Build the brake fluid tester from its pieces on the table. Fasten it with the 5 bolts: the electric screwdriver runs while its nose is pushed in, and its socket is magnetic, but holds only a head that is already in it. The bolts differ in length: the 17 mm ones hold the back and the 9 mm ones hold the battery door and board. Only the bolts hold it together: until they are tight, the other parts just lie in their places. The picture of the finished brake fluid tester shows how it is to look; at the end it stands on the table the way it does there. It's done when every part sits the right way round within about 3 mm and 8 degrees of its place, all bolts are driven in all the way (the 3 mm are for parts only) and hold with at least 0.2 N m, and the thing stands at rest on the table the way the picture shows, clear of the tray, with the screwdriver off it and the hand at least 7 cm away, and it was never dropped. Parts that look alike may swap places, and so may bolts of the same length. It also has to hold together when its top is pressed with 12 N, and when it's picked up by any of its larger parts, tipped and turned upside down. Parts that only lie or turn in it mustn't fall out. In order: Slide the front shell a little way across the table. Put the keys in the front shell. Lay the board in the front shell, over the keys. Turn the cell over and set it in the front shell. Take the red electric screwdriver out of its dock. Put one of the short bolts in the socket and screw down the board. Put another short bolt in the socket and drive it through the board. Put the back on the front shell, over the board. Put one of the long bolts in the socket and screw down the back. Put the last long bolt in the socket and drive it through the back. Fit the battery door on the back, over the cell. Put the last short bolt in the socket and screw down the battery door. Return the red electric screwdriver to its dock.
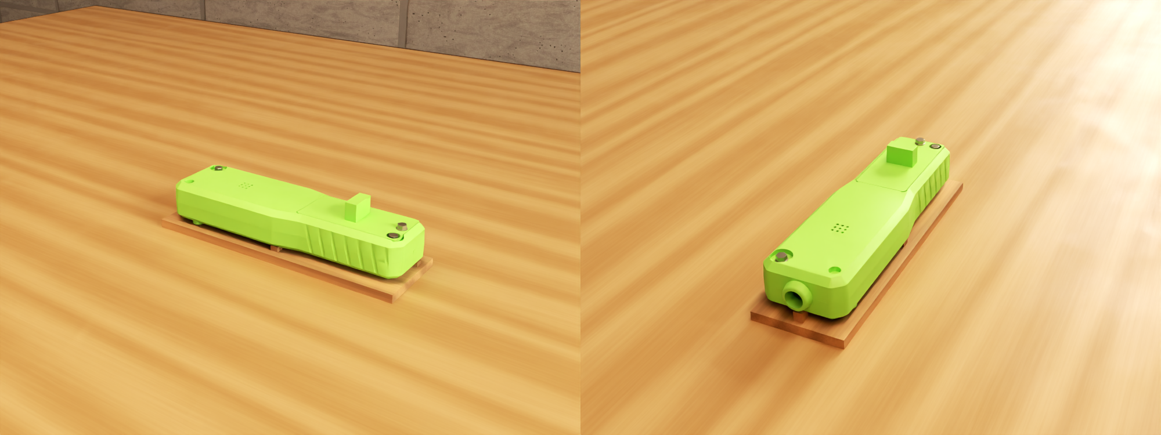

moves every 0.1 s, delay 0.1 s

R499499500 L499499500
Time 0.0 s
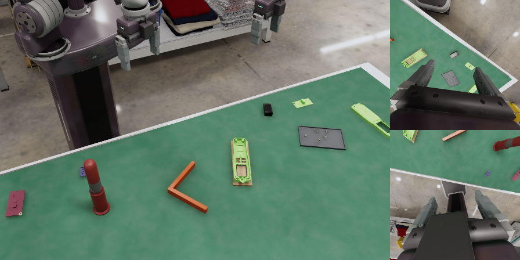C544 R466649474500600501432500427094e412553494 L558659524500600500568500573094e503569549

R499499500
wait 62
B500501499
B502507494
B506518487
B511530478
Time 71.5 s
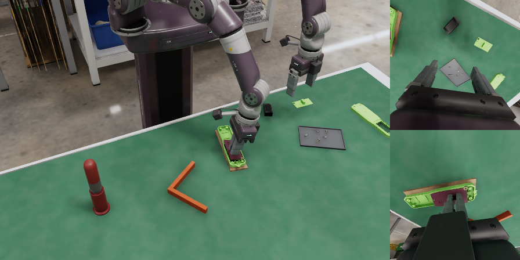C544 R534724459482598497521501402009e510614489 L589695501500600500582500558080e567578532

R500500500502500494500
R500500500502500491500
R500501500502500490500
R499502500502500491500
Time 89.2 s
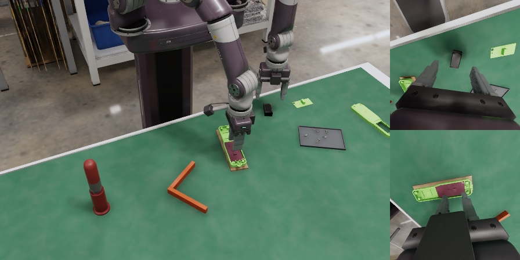C544 R534715459500600502522502402033e503602487 L569715516500600500600500497076e563588526

L499503501
L500507501e506507492
L501512501e510511487
L502516501499501500500
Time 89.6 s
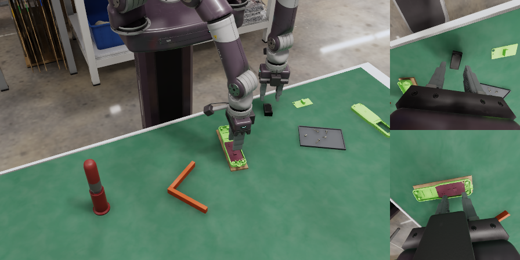C544 R534715459500600502521501402033e503602487 L569717516500600500600500497043e564590524

L501517501
L500515502
L500511501
L499508501
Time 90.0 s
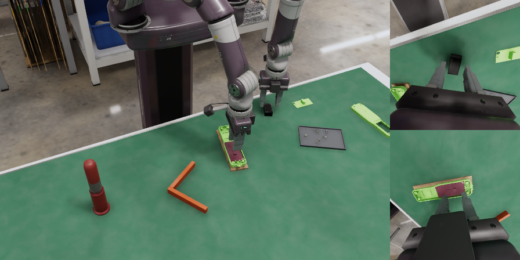C544 R534715459500600502521502402033e504602487 L570724516499600500600501496043e568596520

L499507501
L499507501
L499505500
L499502500
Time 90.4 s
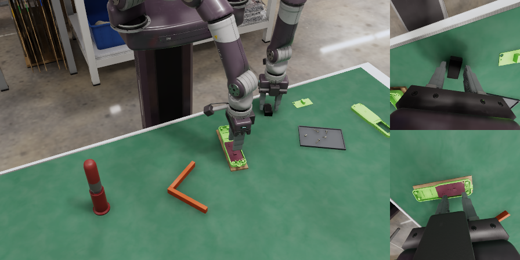C544 R534715459500600502521501402033e504602487 L570727516500600500600500496043e568600519

hold
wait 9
L500499501500500500479
hold
hold
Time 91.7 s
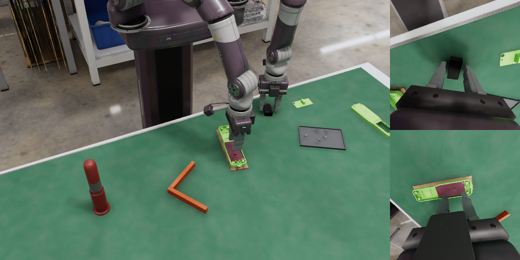C544 R534715459500600502521501402033e504602487 L570728516500600499600500496043e568601519

hold
hold
L499500500500500500494
L499499500
L499498500
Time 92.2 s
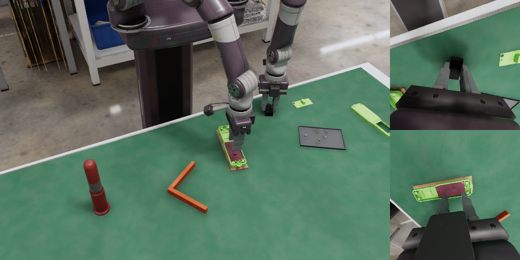C544 R534715459500600502522501402033e504602487 L570728516500600500600500496027e568601519

L499495500
L499487500
L499479500
L500472500
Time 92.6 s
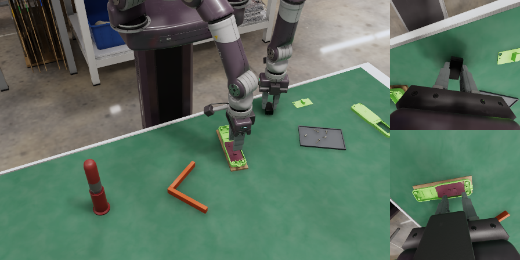C544 R534715459500600502521502402033e504602487 L570725516500600500600500496027e568599520

L500470500
L500476501
L499484501
L499492501
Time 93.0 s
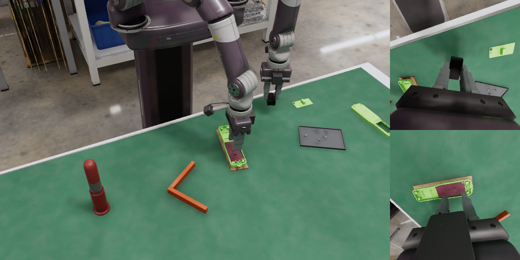C544 R534715459500600502521502402033e504602487 L570714516500600500600500496027e566588523

hold
hold
hold
hold
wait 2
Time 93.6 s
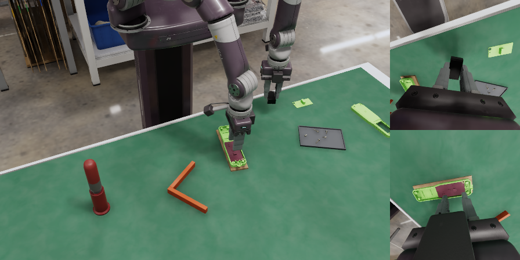C544 R534715459500600502521502402033e504602487 L570713516500600500600500496027e566586523

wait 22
R499499500 L500499500500501500500
R498499497498498499500 L501498497499502499500
R498499492496496499510 L502498494497505499500
R498499487494493498500 L504497489495509498500
R499499481492489497500 L507498485494513497500
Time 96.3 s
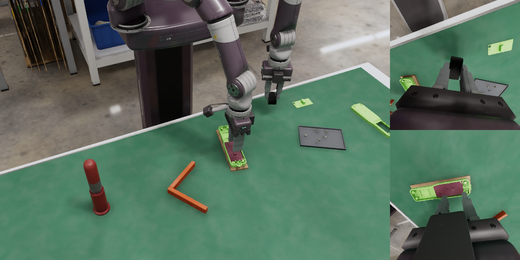C544 R534715457501600499524499403044e503601487 L571713515500600498600500492027e567586523

R499499476490485496500 L510497479492517496500
R499499473488483495500 L510497475490520495500
R500498473487481495500 L509496474489521495500
R502497474487480494500 L508496474488521494500
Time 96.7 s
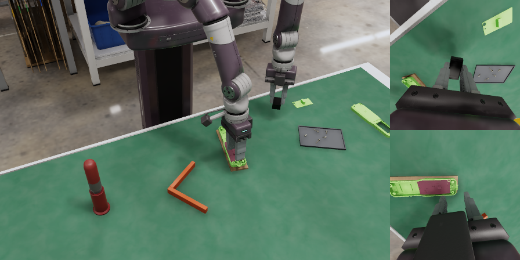C544 R534715448508599486542484411043e501601485 L575713506503599486595493469027e567587523

R503496476487480494500 L507496474488522494500
R504496479487480494500 L505495474488522494500
R506495482487479495500 L503495474489522494500
R506496485488479495500 L502494475489521494500
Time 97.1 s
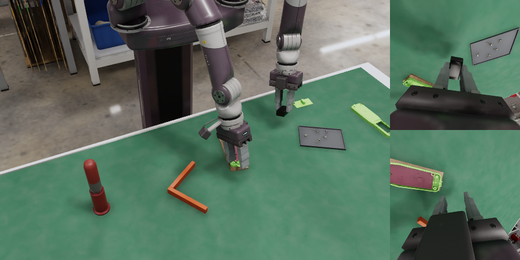C544 R535714437522594473564465431043e498602482 L578711495504595469580478444027e569588523

R506495489489479494500 L501493476488521494500
R507495493489479493500 L499493477488521494500
R508494496489479493500 L497493478488521494500
R509493499489479493500 L496492478487521494500
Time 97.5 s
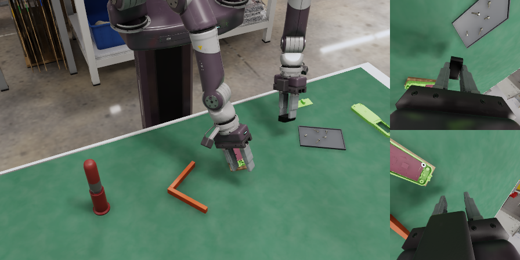C544 R538713432538586466577450460043e496602478 L578709484500588453556461427027e571590523

R508493502490479492500 L494491479487521494500
R508493505490479492500 L493490481487521493500
R507493508490479492500 L492490482487520493500
R507492512491479491500 L491490484486520493500
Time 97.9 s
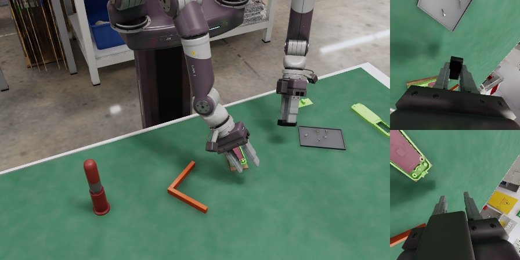C544 R542710432557576469579439494043e492603475 L576706475491579440528444422027e573593523

R507491516491479490500 L489491487486520494500
R506490518491478489500 L488490488486520494500
R503490521492478488500 L487489489485521493500
R501489524493479488500 L486489491485520493500
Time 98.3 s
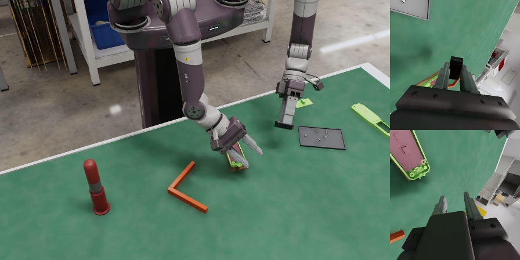C544 R546706437574564479567430526043e489606473 L572703468479568429500428431027e575596523

R499488527493479487500 L485488494484520494500
R497487530493479486500 L484488496484520495500
R494487531494480485500e491511489 L483489498484519495500
R493486531495481485500 L484489500484518495500
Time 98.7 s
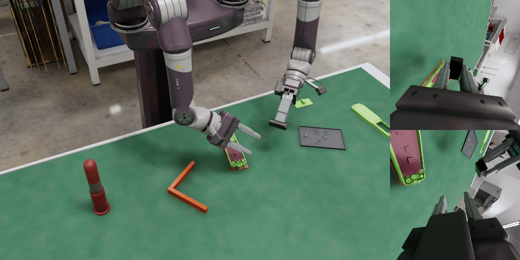C544 R546702448588548497542425551043e484609470 L566699465463554425475416452027e577600523

R490485532496482484500 L484490502483518495500
R487484535496482483500 L484490505483518495500
R484482534497482482500 L484489507482518496500
R482482533498483482500 L484489510482518497500
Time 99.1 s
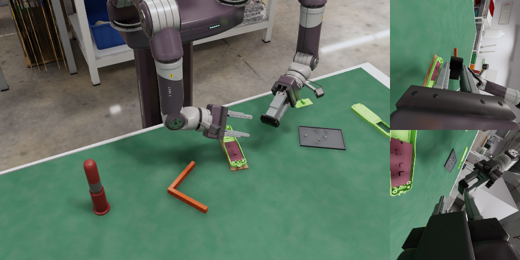C544 R542695462594528518510424564043e480613467 L559695465446540426459411482027e580605523

R484484529499486483500 L485490512482517497500
R488487525500488486500 L486490515482517497500
R494491521500491489500 L487491518481517499500
R499493517500494492500 L487492520481517500500
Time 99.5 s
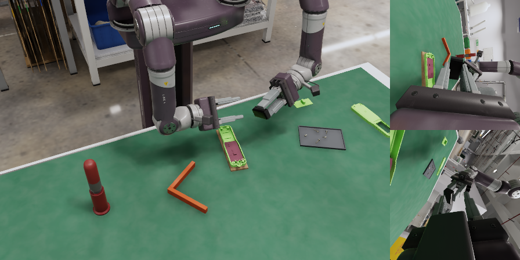C544 R536689474593507537479427565043e477618465 L553691470429524433454413516027e582610524

R504496512500497495500 L488493521481516500500
R506498507 L490494521482514500500
R505499504 L492495519484512501500
R503499502 L493497516488510501500
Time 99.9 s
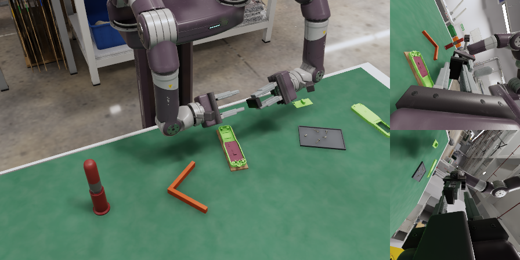C544 R538687479591500542470429564043e479620466 L549688479416508447461422549027e585617524

L495497512492507501500
L497497507495504501500
R499499501
L499499502
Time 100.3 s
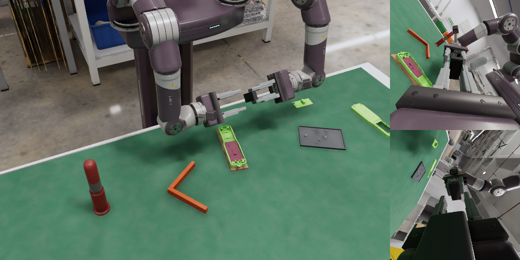C544 R539687479591500542470429564043e480620466 L547687484410501456469429563027e585621525

L499499501
hold
hold
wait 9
R500499502500499500500
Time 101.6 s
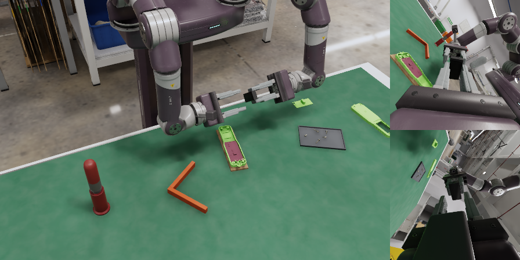C544 R539687479591500542470429564043e480620466 L547687484410501456469429563027e585621525

R502499503
R505499504500499500500
R507499506500498500500
R508499506500498500500
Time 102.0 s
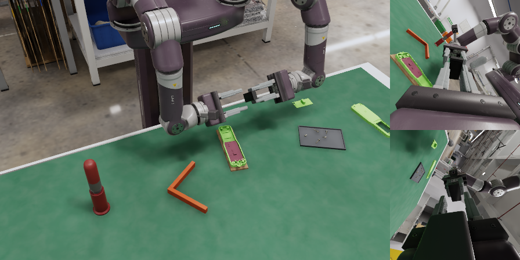C544 R540687480590500544469429563043e481620467 L547687484410501456469429563027e585621525

R507499505
R507500505
R507499506
R506499506
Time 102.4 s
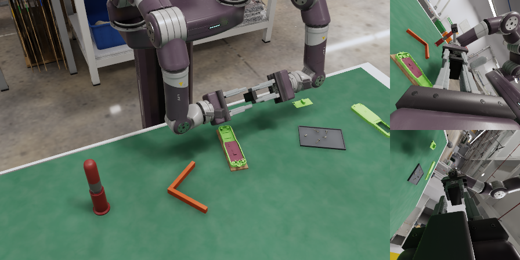C544 R544687482589500545468429562043e485620468 L547687484410501456469429563027e585621525

R504499504
R502499503
hold
hold
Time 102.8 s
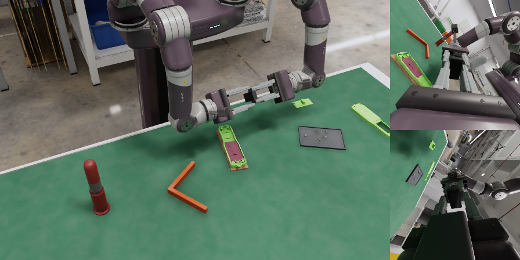C544 R546687484589500545468429563043e487620470 L547687484410500456469429563027e585621525

R499500500500500500479
hold
R499499501
hold
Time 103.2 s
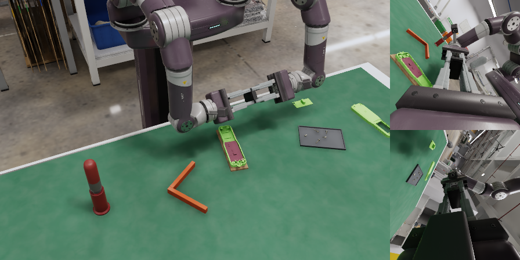C544 R546687484589500545468429563027e487620470 L547687484410500456469429563027e585621525

hold
R499499501500500500494
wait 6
L499499501499500500520
hold
hold
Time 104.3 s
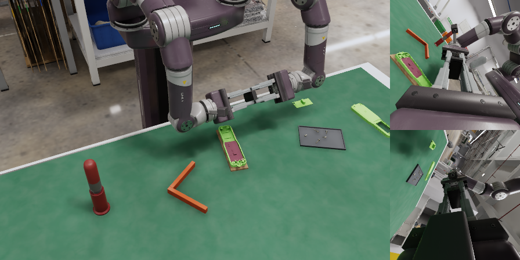C544 R546687484589500545469429563028e487620470 L547687484410500456469429564045e585621525

hold
L500499501
L503499502
L507499504
L511499506
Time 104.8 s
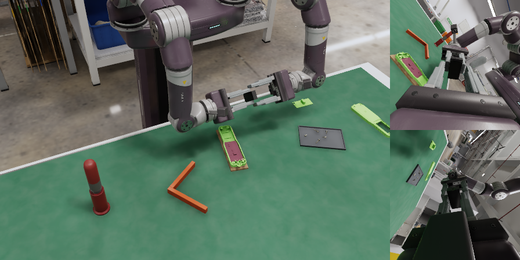C544 R546687484589500545469429563028e487620470 L547687484410500456469429564047e586622525

L514499507
L515499508
L513499508
L509499506
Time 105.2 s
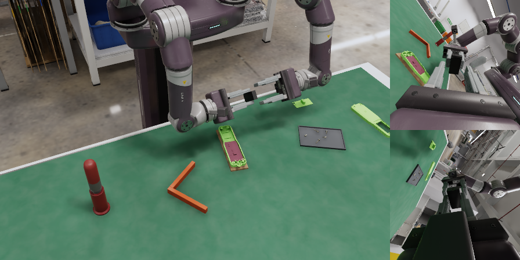C544 R546687484589500545469429563028e487620470 L553687487410500456469429564047e589622528

L504500503
L501500502
hold
hold
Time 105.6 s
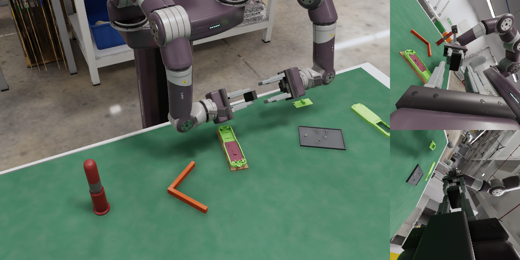C544 R546687484589500545469429563028e487620470 L556687488410500456469429564047e591623529

hold
L499499500
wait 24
L500499498502499499500
L501501495503497499500
L504503490506494499500
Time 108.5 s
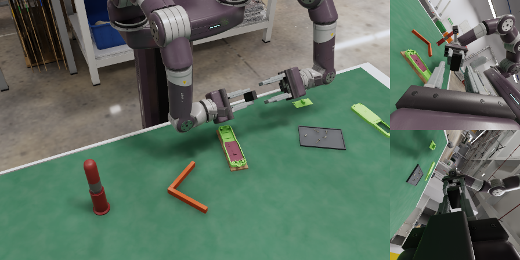C544 R546687484589500545469429563028e487620470 L557687487411501455468429562047e591622529

L506504485508492499500
L505503488507494499500
Re498502503 L502501495503497499500
hold
